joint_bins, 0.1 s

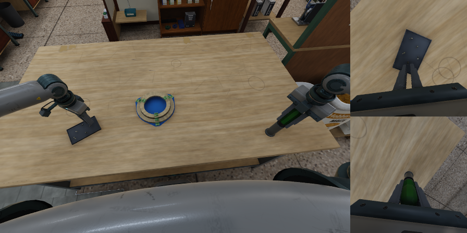R joints 52 91 -74 123 -102 70 -81, 377 -521 122, 0 0 -100, -91 -41 -1, 34. L joints 64 60 -88 105 -108 73 -164, 528 384 35, -1 0 -100, 51 86 0, 13. Torso joints 751. Camera 120 -8 700, 50 -6 -86, -11 -99 0

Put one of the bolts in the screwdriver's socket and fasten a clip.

128 128 128 128 128 128 128 47 128 128 128 129 127 127 128 26 128
